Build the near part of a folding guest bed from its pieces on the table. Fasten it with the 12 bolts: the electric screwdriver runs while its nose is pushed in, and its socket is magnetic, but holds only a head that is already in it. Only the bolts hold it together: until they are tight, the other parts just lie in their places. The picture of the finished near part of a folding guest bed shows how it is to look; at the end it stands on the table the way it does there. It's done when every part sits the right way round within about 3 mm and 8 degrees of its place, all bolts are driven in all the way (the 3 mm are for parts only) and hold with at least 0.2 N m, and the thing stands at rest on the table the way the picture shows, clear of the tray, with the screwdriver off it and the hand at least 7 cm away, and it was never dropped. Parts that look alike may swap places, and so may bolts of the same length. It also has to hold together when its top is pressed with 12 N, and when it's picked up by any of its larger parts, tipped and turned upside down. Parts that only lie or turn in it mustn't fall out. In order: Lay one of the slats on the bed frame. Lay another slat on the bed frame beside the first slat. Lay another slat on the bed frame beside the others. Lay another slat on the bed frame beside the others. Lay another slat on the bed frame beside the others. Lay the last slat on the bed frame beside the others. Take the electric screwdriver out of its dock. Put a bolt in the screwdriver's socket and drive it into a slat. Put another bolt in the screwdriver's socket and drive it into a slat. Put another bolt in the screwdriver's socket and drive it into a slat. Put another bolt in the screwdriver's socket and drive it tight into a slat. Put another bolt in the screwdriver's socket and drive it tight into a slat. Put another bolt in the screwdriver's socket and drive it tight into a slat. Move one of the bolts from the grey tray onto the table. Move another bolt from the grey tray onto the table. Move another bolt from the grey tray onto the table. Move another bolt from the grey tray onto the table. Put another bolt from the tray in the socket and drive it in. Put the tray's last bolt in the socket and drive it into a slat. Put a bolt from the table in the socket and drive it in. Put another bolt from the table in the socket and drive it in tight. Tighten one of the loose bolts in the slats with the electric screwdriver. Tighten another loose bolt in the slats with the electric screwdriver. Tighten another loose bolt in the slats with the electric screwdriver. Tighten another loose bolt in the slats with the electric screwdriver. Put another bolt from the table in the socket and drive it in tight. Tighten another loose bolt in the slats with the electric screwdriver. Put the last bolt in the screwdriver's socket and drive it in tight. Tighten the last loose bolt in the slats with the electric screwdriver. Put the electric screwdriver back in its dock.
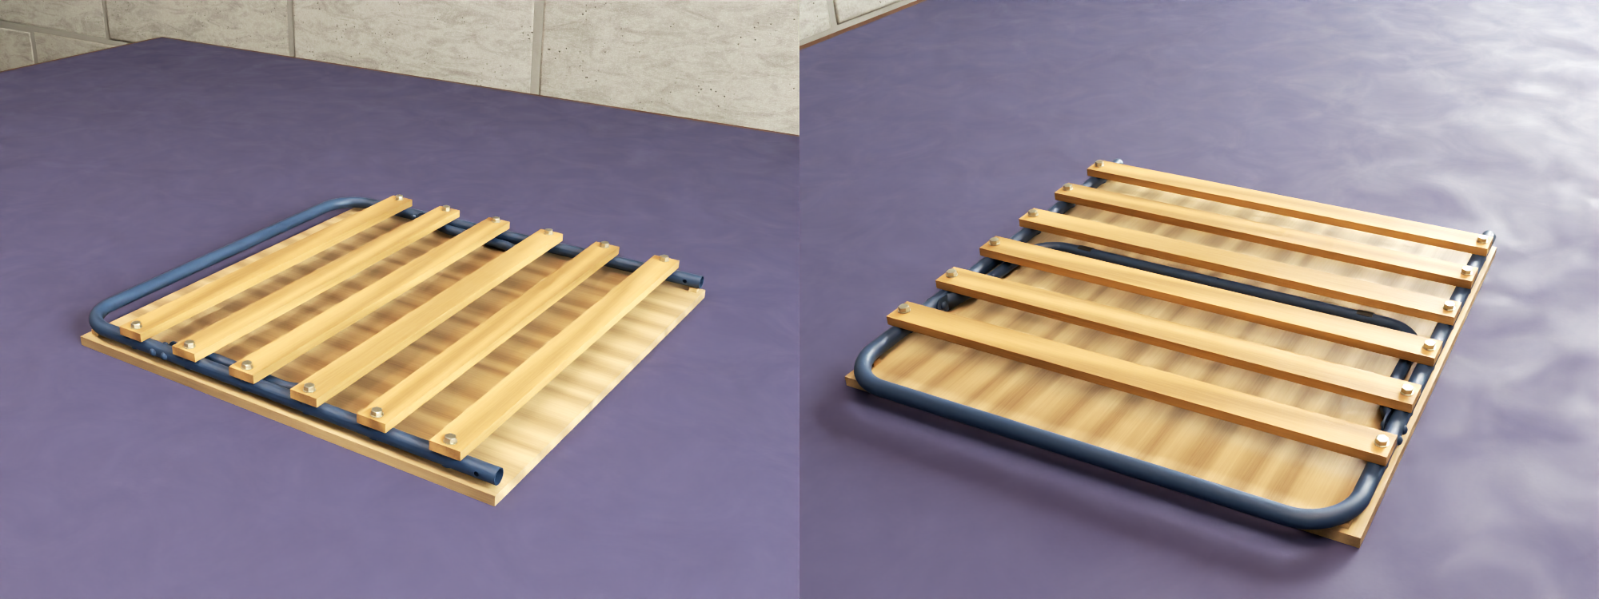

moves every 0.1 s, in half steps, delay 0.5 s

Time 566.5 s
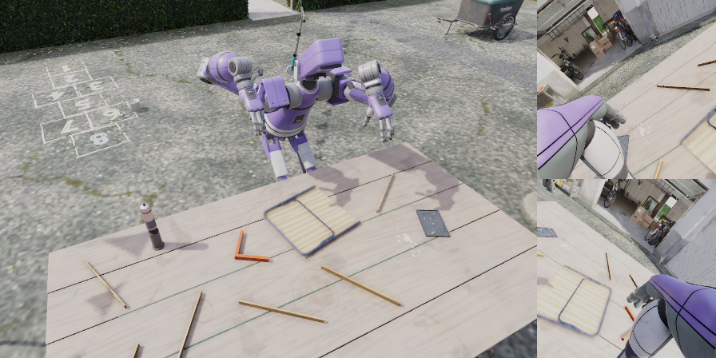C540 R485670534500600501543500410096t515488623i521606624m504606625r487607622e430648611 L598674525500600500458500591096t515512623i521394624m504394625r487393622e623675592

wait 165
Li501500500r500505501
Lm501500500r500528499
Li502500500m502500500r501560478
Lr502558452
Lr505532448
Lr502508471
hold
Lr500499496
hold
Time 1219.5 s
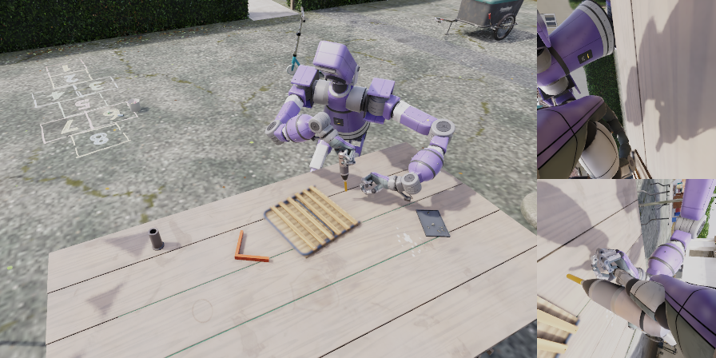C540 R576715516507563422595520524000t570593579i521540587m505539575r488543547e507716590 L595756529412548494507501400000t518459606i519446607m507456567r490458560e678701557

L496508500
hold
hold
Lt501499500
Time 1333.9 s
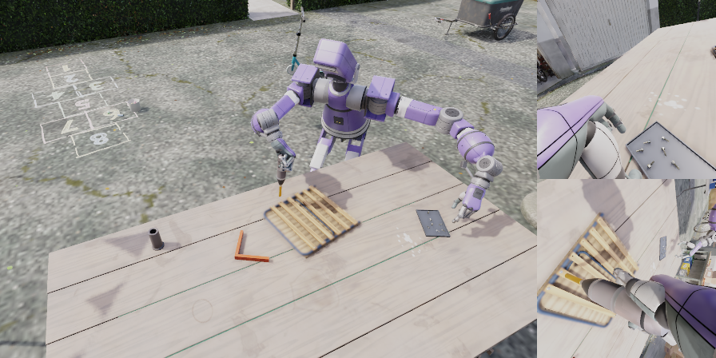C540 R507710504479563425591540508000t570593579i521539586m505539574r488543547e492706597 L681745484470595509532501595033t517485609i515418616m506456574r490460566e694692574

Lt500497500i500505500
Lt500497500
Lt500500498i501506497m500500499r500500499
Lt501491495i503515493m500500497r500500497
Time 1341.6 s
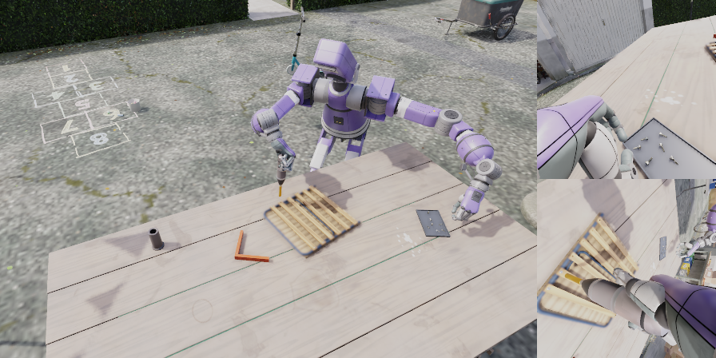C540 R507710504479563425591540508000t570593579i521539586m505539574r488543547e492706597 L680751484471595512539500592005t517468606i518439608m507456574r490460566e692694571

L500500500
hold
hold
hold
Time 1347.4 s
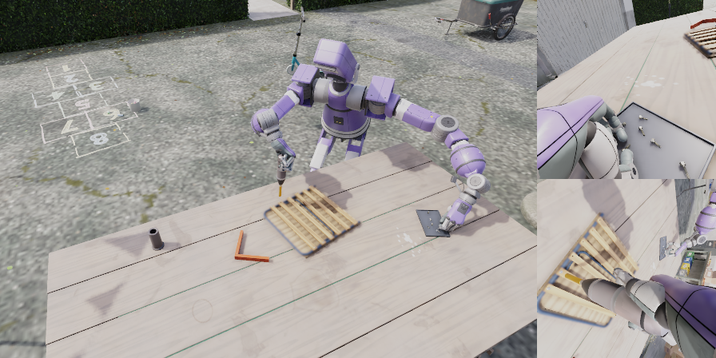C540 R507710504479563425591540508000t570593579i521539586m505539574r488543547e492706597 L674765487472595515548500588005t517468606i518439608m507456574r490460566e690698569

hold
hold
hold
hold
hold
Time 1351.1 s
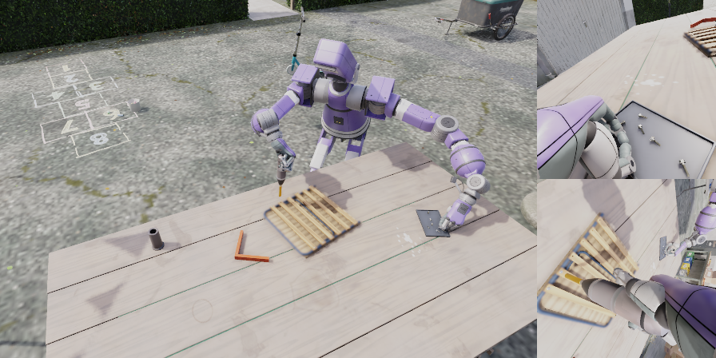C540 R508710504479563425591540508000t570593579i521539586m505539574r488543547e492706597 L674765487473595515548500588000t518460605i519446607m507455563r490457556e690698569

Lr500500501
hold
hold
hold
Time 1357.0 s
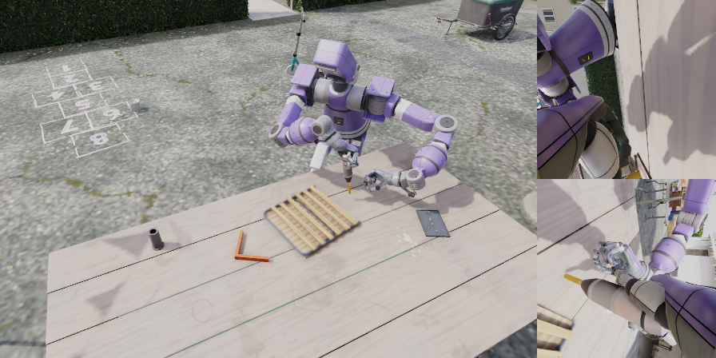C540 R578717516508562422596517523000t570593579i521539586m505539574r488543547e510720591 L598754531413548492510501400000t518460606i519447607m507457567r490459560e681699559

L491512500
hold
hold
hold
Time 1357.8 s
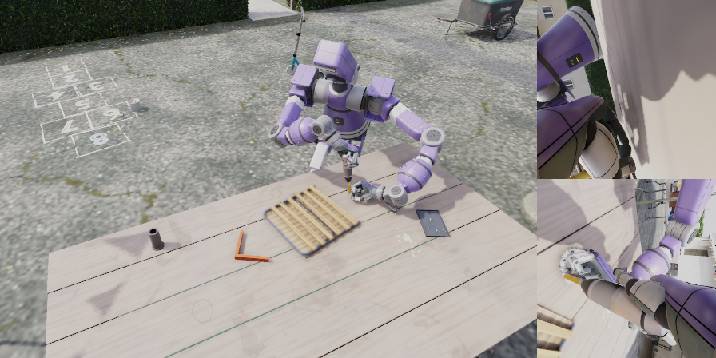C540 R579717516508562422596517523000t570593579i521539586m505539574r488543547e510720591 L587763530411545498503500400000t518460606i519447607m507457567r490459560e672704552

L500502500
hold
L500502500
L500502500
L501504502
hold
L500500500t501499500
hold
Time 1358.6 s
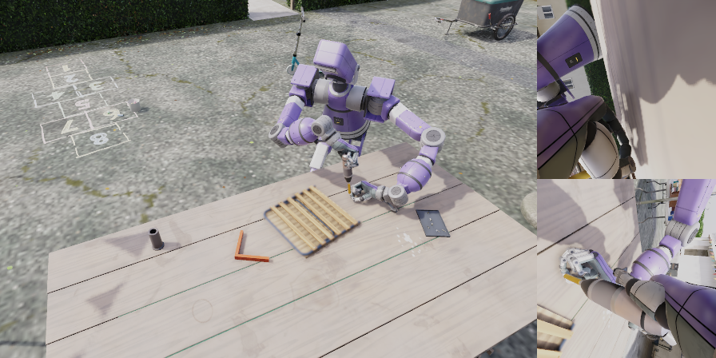C540 R579717516508562422596517523000t570593579i521539586m505539574r488543547e510720591 L587764529411545498503500400000t518460606i519447607m507457567r490459560e672704552

hold
hold
hold
hold
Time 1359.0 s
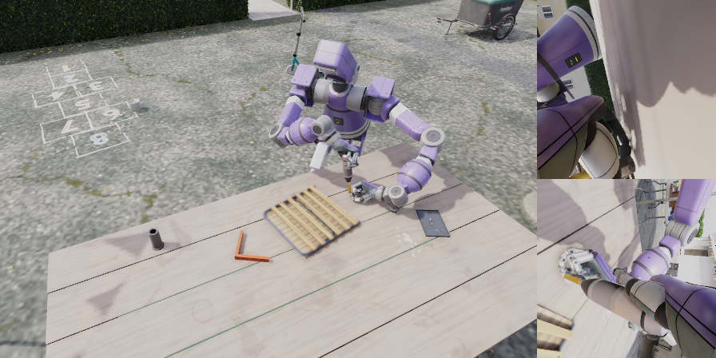C540 R579717516508562422596517523000t570593579i521539586m505539574r488543547e510720591 L587764530411545498503500400000t518460606i519447607m507457567r490459560e672704552

hold
hold
hold
hold
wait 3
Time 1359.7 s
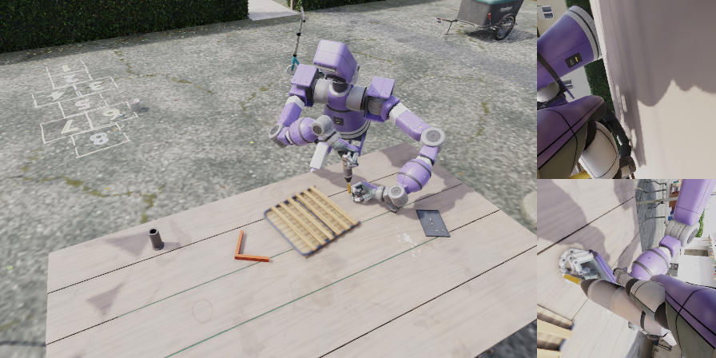C540 R579717516508562422596517523000t570593579i521539586m505539574r488543547e510720591 L587764530411545498503500400000t518460606i519447607m507457567r490459560e672704552

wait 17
R502502504 L500500500499500498500
R505508506 L500502500
R508514507
R509516509 L500504500
R505512506
R504510505
R504508503 L500502500
R503506501
hold
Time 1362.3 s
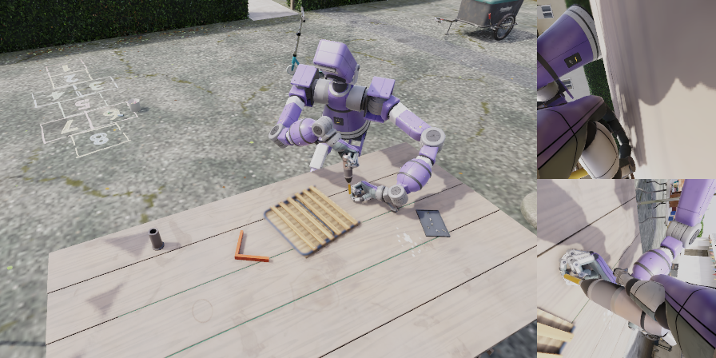C540 R580719517508562422596517523000t570593579i521539586m505539574r488543547e510722592 L587764529411546497503500400000t518460606i519447607m507457567r490459560e672704552

R500500500
R501500502
R501502502
hold
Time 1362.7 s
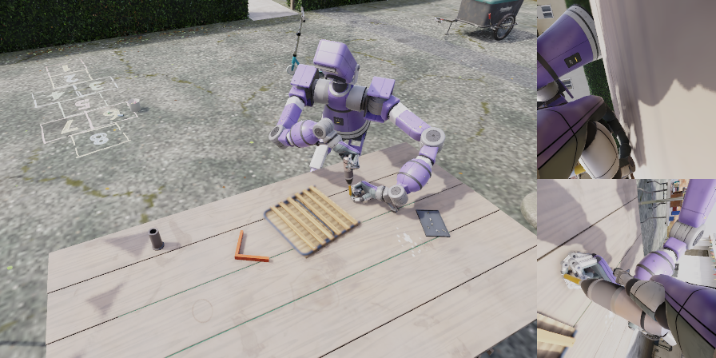C540 R581721518508562422596517523000t570593579i521539586m505539574r488543547e511723592 L587764529411546497503500400000t518459606i519446607m507457567r490459560e672704552

R500502500
hold
hold
R500500500
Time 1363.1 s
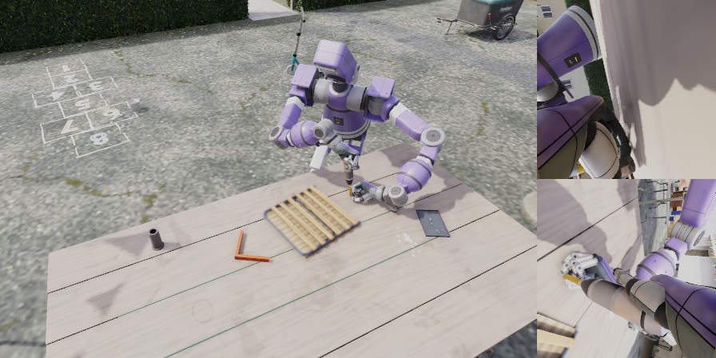C540 R581722518508562422596517523000t570593579i521539586m505539574r488543547e511723592 L587764529411546497503500400000t518459606i519446607m507457567r490459560e672704552

hold
hold
hold
hold
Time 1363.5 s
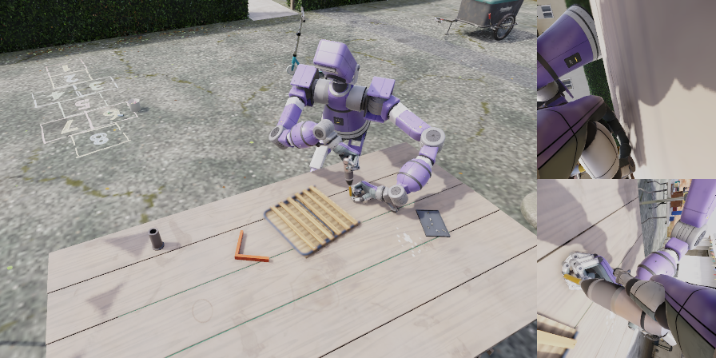C540 R581723518508562422596517523000t570593579i521539586m505539574r488543547e511724593 L587764529411546497503500400000t518459606i519446607m507457567r490459560e672704552

Lt501497499i500503498
Lt501496498i501504498m500499498r500499498
Lr500499497
Lm500500497
Lm500500497r500499498
Li501505497m500499498r500499498
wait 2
R501502497
R501504497 Lt501496498
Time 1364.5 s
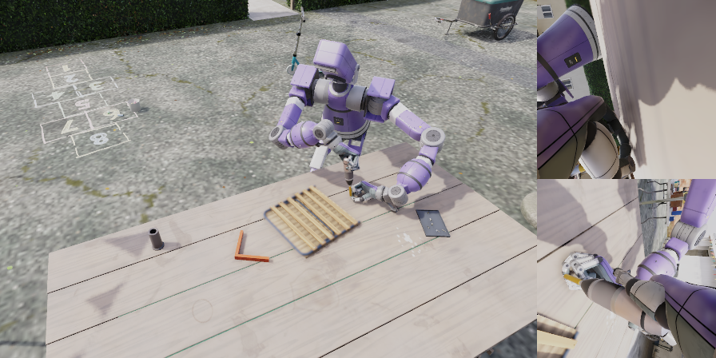C540 R581723518508562422596517523000t570593579i521539586m505539574r488543547e511724592 L587764529411546497503500400000t518459606i519446607m507456564r490457557e672704552

R502506499 Lm500500499
R502508499i500498494
hold
R502506499
hold
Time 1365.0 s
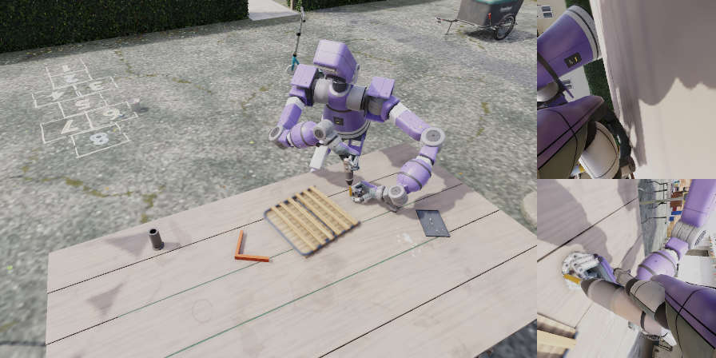C540 R581723517508562422596516523000t570593579i521539585m505539574r488543547e511724592 L587764529411546497503500400000t518459606i519447607m507455563r490457556e672704552

hold
hold
hold
hold
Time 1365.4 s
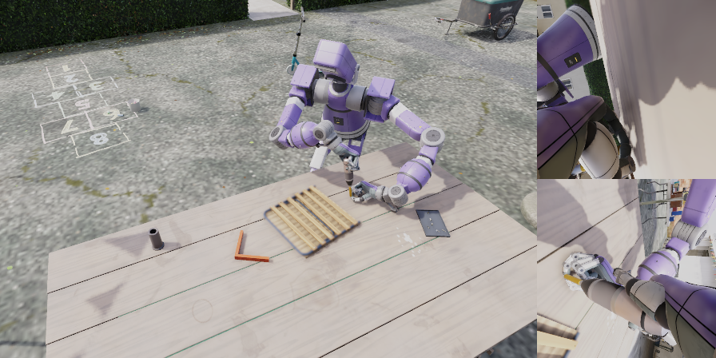C540 R581723517508562422596516523000t570593579i521539585m505539574r488543547e511724592 L587764529411546497503500400000t518459606i519447607m507455562r490457556e672704552

Lt502496498
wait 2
R500500500
R499498498
R497494499
R498492501
R496486502
R496480502
R496476500
R496476495 Li500504498
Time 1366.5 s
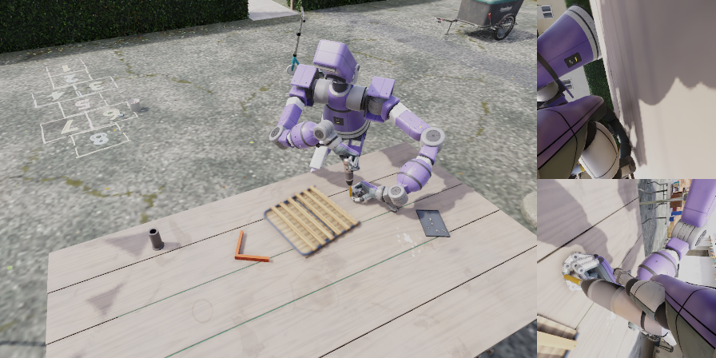C540 R581723517508562422596516523000t570593579i521539585m505539574r488543547e511724592 L587764529411546497503500400000t518459606i520447607m507455562r490457556e672704552

R496478491 L501504502t500496498
R498482490
R498488492
hold
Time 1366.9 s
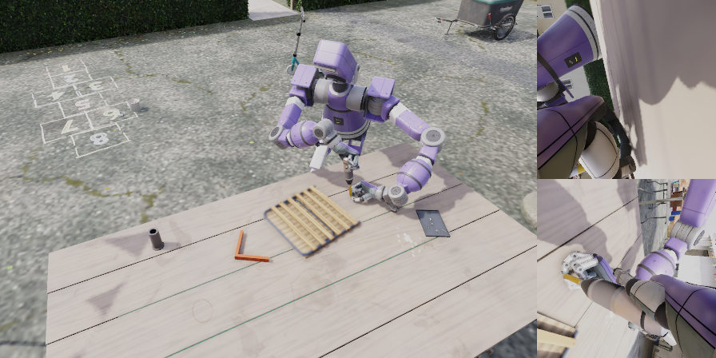C540 R580721518508562422596517523000t570593579i521539585m505539574r488543547e510722592 L587764529411546497503500400000t518459605i520448606m507455562r490457556e672704552

hold
hold
hold
hold
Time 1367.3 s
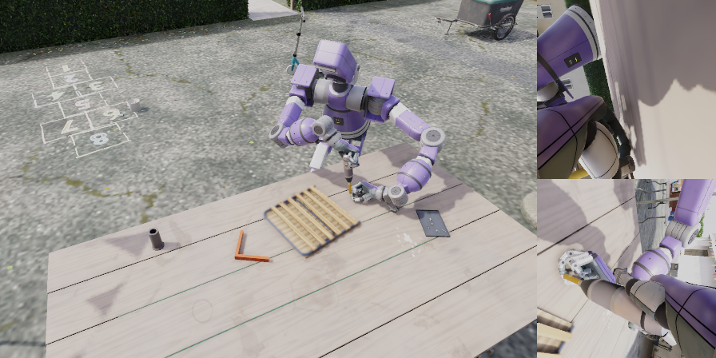C540 R580717516508562422596517523000t570593579i521539585m505539574r488543547e511719590 L587764529411546497503500400000t518459605i519448606m507455562r490457556e672704552

hold
hold
hold
hold
hold
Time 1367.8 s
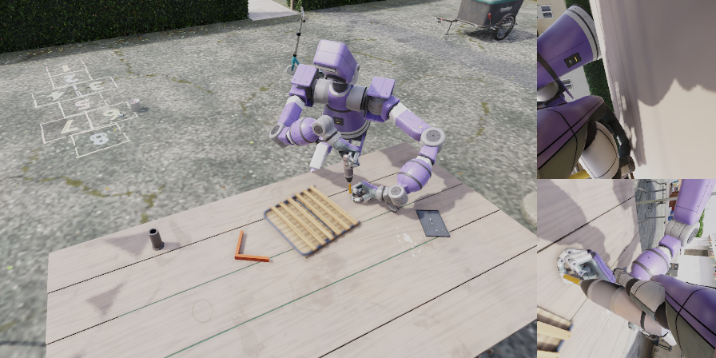C540 R580717515508562422596517523000t570593579i521539585m505539574r488543547e511719590 L587764529411546497503500400000t518459605i519448606m507455562r490457556e672704552

hold
hold
hold
hold
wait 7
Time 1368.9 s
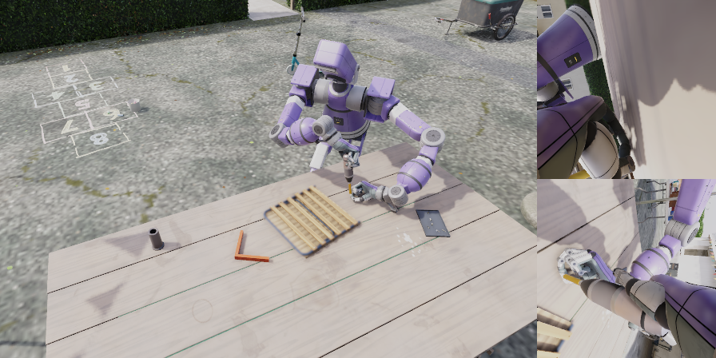C540 R580717515508562422596517523000t570593579i521539585m505539574r488543547e511719590 L587764529411546497503500400000t518459605i519448606m507455562r490457556e672704552

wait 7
R498496501 L501502502
R488490503 L510494502t500498499i500501500m500500502r500501502
R475480508502500499500 L521482503t500501500i500497501m499501507r500503506
R464470508501500497500 L531468501t500507501i499493501m499501507r500501507
R456462505502502499500 L536458501499498498500t500504501i499496501m500501509r500501506
R444454502503502501500 L540446496502490495500t500507501i499494501r500501505
R436452501503502505500e459456506 L541438494502480490500
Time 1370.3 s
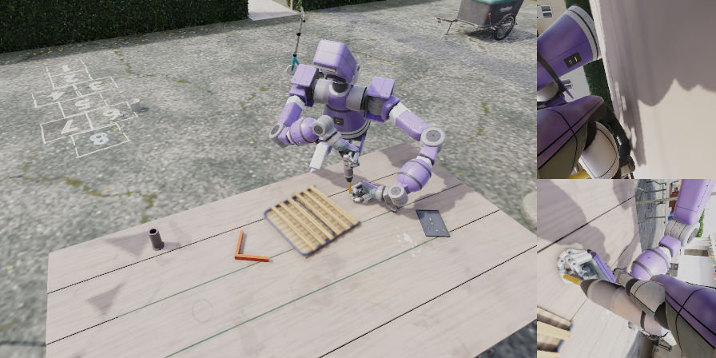C540 R579716516508562422596517523000t570593579i521539585m505539574r488543547e510719591 L587764529411546497503500400000t518459605i519448606m507455562r490457556e672703553

R423460497502502510500e450446511 L544438486504466485500
R411470494502502513500 L547444478506456480500
R401484487502502514500e469478515 L550456474509448476500
R402496485502502514500i500498494 L549468472510446475500
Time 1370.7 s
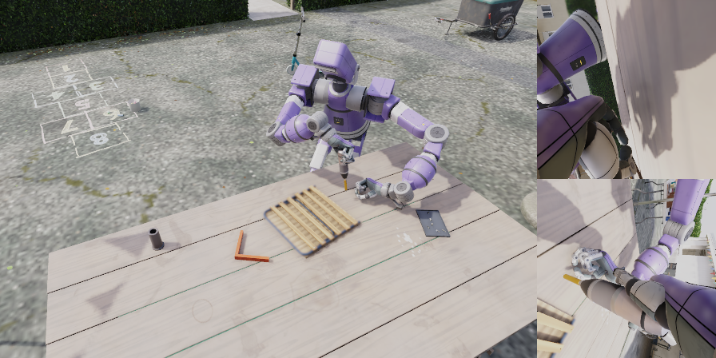C540 R571710517508562422596516522000t570593579i521539585m505539574r488543547e505716592 L594757530412547496504500400000t518463606i518443608m506457572r490459564e679699557

R401510483502504514500 L550476470515444475500
R401518483502504514500 L552482469517442479500
R407526482502502513500 L551486467519442480500
R416532482502502510500 L553488463522442481500
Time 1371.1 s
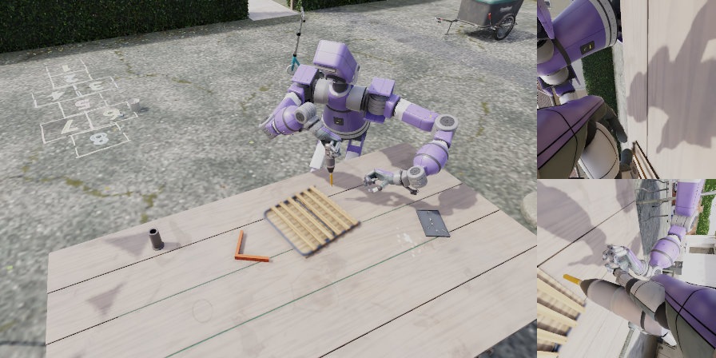C540 R554703516503562422595523521000t570593579i521539585m505539574r488543547e496708594 L604745525422558475531500405004t518467606i518439608m507456574r490460566e691693569

R433538485502502510500 L553492463523442483500
R454538491 L553496466524442486500
R479524497502502504500 L553498466525444488500
L553500463527442492500
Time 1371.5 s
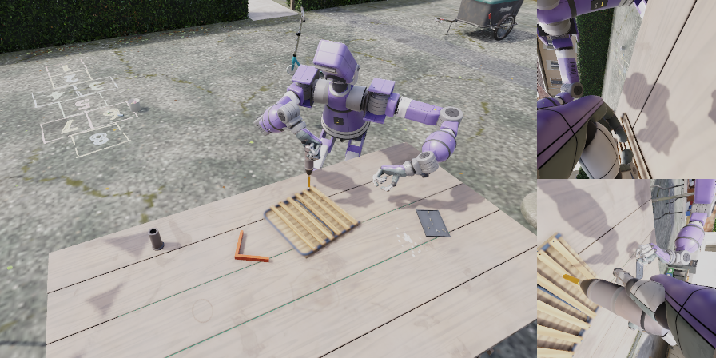C540 R532706512495563422593532520000t570593579i521539585m505539574r488543547e491706598 L616741517449573455567501426004t518467606i518439608m507456574r490460566e697691578

L554502461528442493500
L554502461527442496500
L554504461529442500500
R500498500 L555504463528442502500
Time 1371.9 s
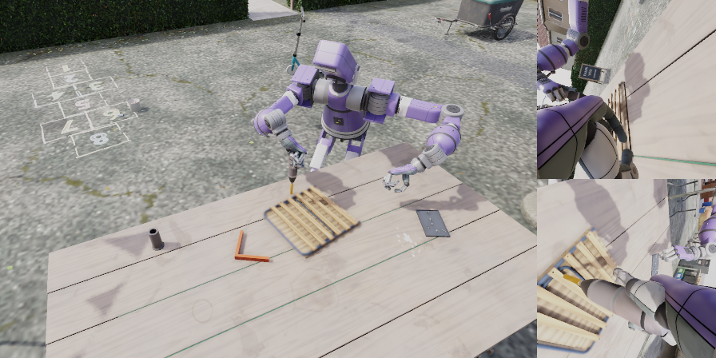C540 R519714510491563423591536520000t570593579i521539585m505539574r488543547e489708601 L628740510478586453592501460004t518467606i518439608m507456574r490460566e698691581

L557506462527442505500
L559508461526442508500
L559512461525444510500
L561512460525442515500
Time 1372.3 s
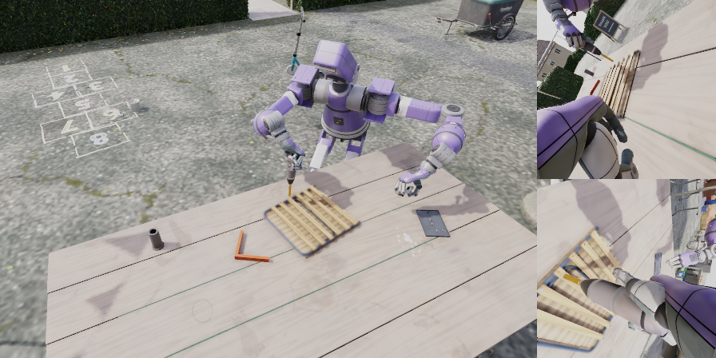C540 R519714509490563423591537519000t570593579i521539585m505539574r488543547e489708601 L640741502499594467600501501004t518467606i518439608m507456574r490460566e698690580

L559514461521442517500
L562516462519440517500
L561520465517444521500
L561526466515444522500
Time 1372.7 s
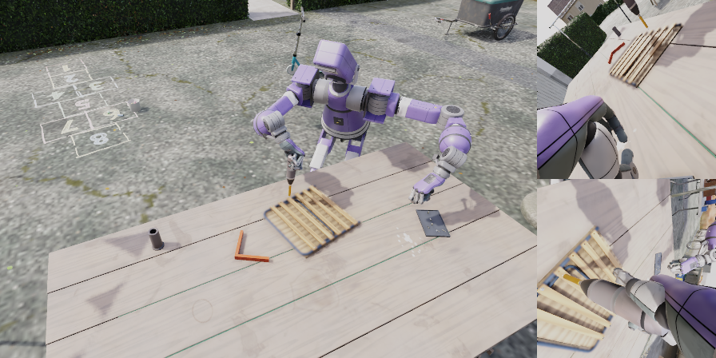C540 R519714509490563423591537519000t570593579i521539585m505539574r488543547e489708601 L653743494504599488590501543004t518467606i518439608m507456574r490460566e696691577

L561534466512446521500
L556540469509450520500e487504482
L546542476506458517500
L533538482503470512500
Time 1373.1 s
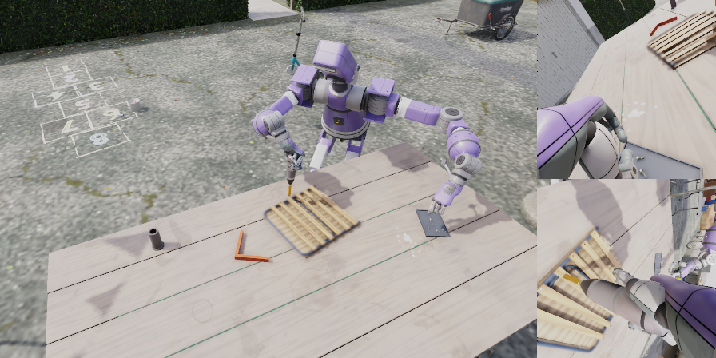C540 R519714509490563423591537519000t570593579i521539585m505539574r488543547e489708601 L665746486492600505564501577004t518467606i518439608m507456574r490460566e694692573

L518526491501484506500
L505510497
hold
hold
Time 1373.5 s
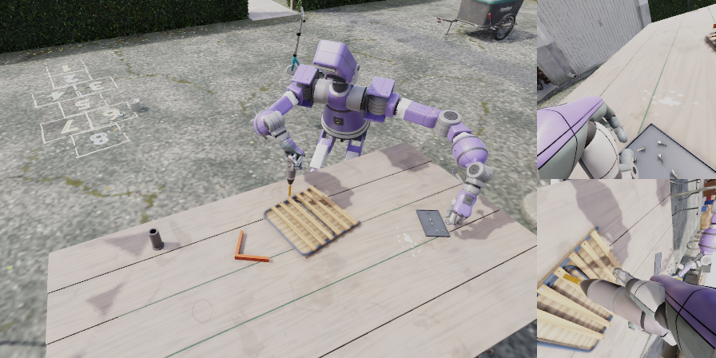C540 R519713509490563423591537519000t570593579i521539585m505539574r488543547e489707601 L677753479474596507530501595004t518467606i518439608m507456574r490460566e691693570

hold
hold
hold
hold
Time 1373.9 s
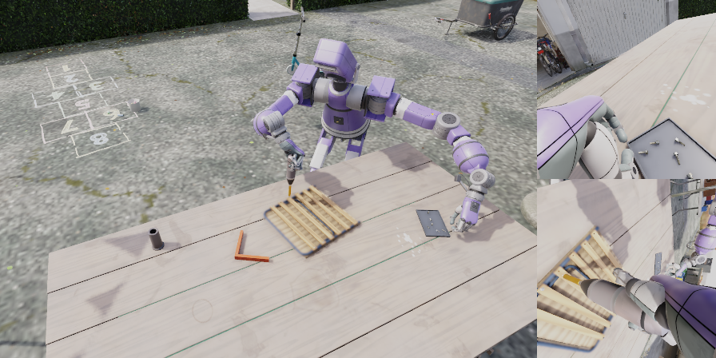C540 R519714509490563423591537519000t570593579i521539585m505539574r488543547e489708601 L680758477469595505520501598004t518467606i518439608m507456574r490460566e690695569

hold
hold
hold
hold
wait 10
